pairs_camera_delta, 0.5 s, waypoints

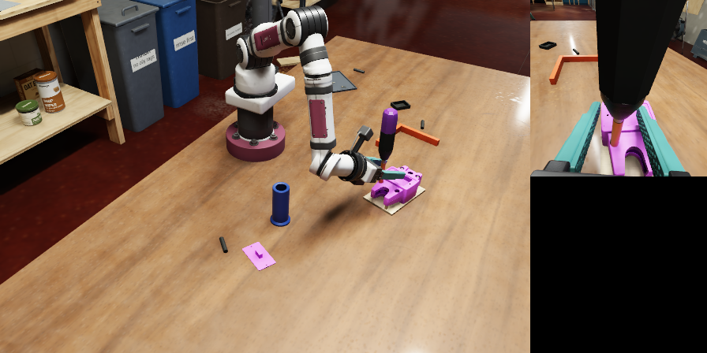R 308 -19 1164, 75 3 66, 56 51 -65, 50. Camera 1528, 0 -79 -61

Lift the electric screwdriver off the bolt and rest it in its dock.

position x=+1 y=+4 z=+3 rotation rx=+0.3 ry=+0.0 rz=+0.2 grip=-35
